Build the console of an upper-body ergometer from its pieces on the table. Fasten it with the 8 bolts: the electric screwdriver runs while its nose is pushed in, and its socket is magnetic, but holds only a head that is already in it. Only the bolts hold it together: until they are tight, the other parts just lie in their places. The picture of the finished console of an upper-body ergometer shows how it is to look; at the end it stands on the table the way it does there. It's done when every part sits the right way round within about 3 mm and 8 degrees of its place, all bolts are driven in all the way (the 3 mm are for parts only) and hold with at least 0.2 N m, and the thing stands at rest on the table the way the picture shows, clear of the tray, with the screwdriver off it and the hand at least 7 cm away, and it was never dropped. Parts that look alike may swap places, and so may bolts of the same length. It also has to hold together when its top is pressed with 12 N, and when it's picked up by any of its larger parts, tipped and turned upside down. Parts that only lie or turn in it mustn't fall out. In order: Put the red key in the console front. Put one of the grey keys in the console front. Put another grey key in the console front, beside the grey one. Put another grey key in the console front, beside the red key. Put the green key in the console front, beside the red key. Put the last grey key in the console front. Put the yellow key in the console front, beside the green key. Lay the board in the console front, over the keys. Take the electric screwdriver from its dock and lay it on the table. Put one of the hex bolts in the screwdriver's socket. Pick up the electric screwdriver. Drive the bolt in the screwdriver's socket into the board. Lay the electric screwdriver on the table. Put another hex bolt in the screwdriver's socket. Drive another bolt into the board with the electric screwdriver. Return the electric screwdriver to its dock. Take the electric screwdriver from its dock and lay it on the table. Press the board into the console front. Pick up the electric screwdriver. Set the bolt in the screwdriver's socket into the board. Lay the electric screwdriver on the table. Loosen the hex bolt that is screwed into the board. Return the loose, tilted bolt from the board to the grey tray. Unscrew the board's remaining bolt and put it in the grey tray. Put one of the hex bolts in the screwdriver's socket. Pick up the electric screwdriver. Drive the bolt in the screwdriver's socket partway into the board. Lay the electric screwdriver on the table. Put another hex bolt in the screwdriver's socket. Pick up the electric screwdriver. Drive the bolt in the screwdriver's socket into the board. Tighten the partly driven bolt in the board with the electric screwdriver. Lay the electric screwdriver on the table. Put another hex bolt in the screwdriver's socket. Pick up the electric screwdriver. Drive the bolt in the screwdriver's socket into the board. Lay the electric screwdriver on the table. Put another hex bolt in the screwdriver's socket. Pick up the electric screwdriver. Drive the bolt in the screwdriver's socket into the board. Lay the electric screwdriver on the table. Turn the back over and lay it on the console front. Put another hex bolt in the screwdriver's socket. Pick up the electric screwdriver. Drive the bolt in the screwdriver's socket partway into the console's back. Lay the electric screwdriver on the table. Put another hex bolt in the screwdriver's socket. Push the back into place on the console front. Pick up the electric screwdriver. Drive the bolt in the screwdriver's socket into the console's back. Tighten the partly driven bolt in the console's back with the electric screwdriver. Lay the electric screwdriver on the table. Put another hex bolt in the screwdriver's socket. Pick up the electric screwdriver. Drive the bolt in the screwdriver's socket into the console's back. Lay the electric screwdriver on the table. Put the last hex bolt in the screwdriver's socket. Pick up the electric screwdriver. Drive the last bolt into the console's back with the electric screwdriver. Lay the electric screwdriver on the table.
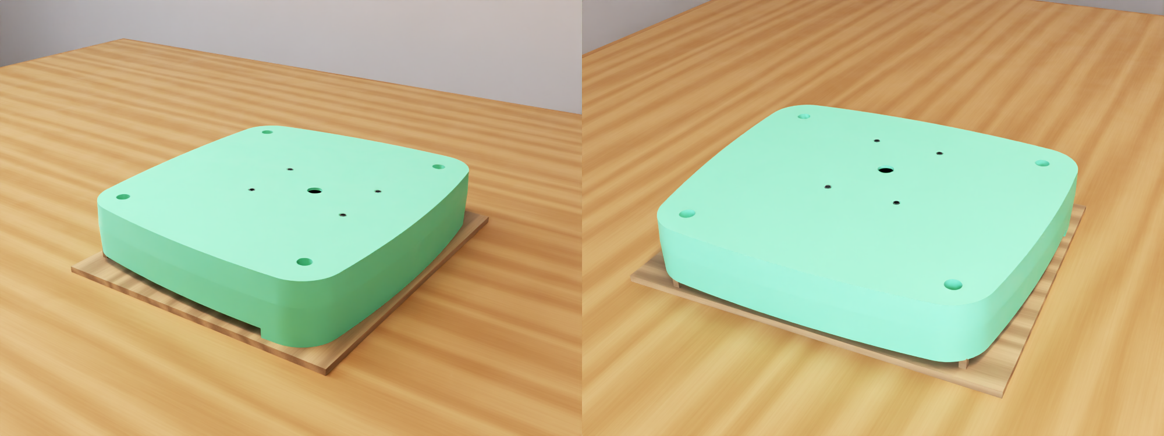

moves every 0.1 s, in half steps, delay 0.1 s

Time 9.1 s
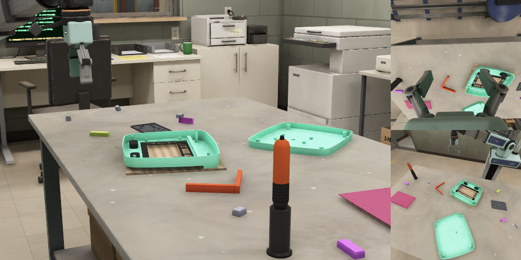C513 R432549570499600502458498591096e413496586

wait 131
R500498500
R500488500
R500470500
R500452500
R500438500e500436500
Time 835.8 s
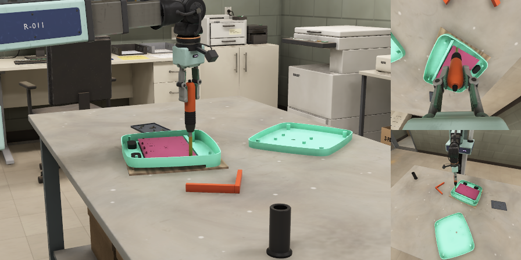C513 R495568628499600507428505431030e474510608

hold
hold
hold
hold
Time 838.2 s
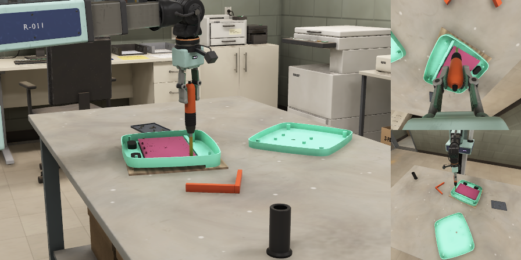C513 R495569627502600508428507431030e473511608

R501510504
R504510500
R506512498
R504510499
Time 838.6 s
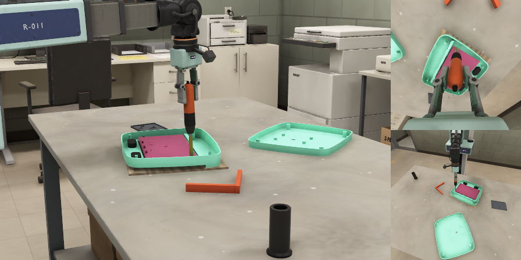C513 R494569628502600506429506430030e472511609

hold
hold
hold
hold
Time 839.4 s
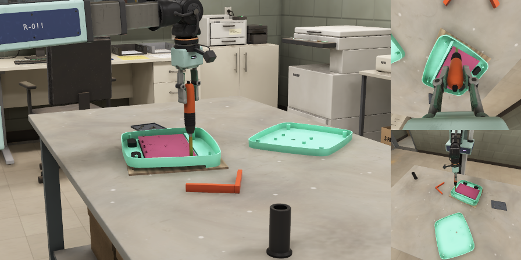C513 R494569628502600505428505431030e472511609

hold
hold
hold
hold
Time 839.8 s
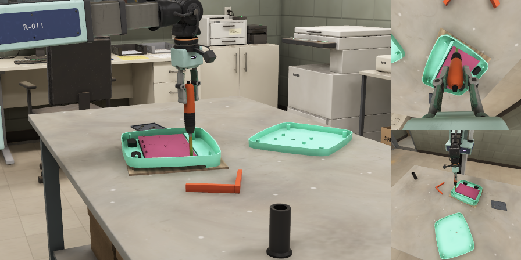C513 R494569628502600506428505431030e472511609

hold
hold
hold
hold
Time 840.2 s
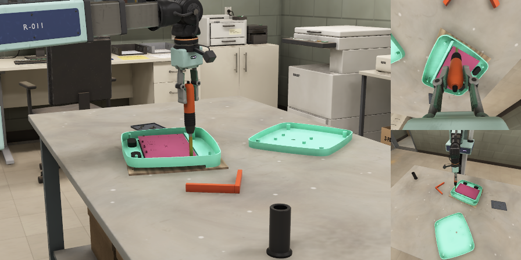C513 R494569628502600505428505431030e472511609

hold
hold
hold
hold
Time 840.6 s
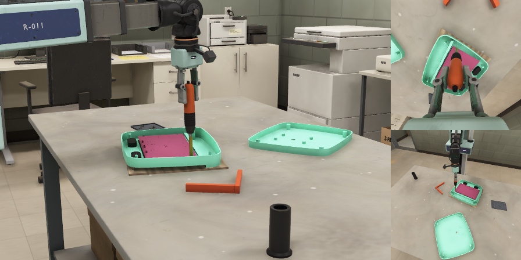C513 R495569628502600505428505431030e472511609

hold
hold
hold
hold
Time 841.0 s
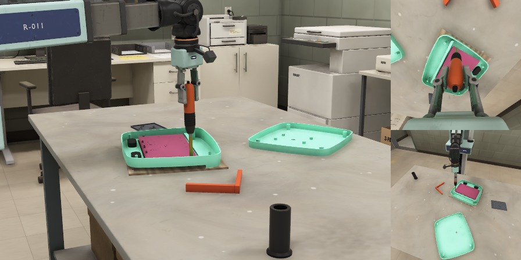C513 R494569628501600505428505431030e472511609

hold
hold
hold
hold
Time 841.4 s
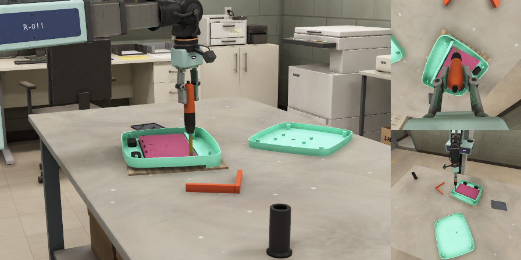C513 R494569628502600505428505431030e472511609

hold
hold
hold
R501510497
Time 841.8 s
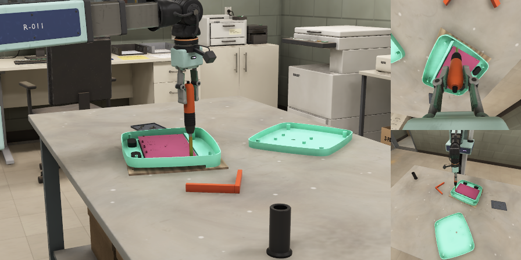C513 R494569628502600506428505431030e472511609

R501514497507500495500
R499518496
R498520494508500493500
R498520494508500493500
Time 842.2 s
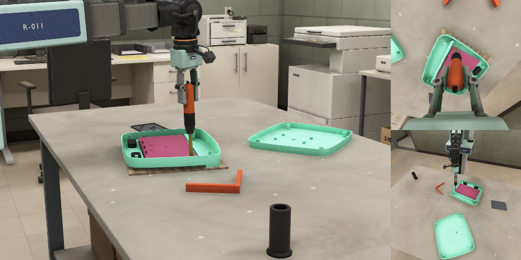C513 R494570628502600506428506431030e472512609

R497520493508500493500
R500520494508500493500
R497520493508500493500
R497522493508500493500
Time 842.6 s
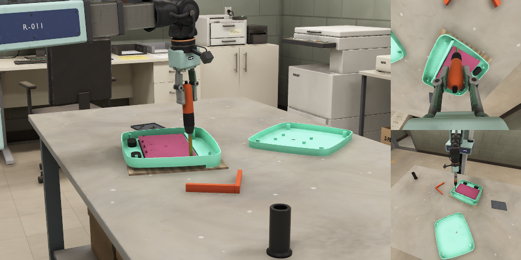C513 R494570627504600508428509431030e470512608

R497520493508500493500
R497522493
R496520491508500493500
hold
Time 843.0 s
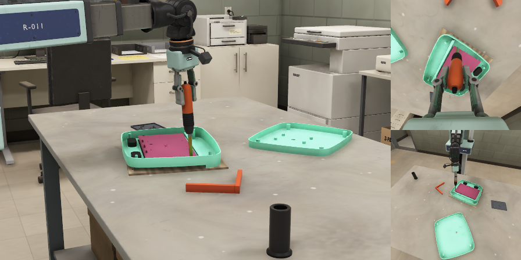C513 R493570627506599510428511432030e468512606

R495520493
hold
R498522494
hold
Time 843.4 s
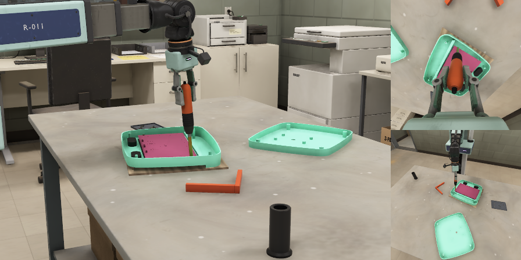C513 R493570626507599511428513432031e467512605

hold
hold
hold
hold
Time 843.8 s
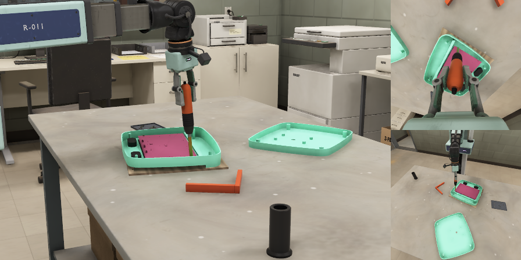C513 R493570626507599511428513432031e467512605

R496520495
hold
hold
hold
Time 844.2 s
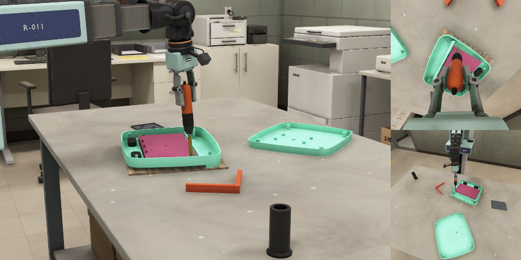C513 R493570626508599510428513432030e467512605

hold
hold
hold
R496516495
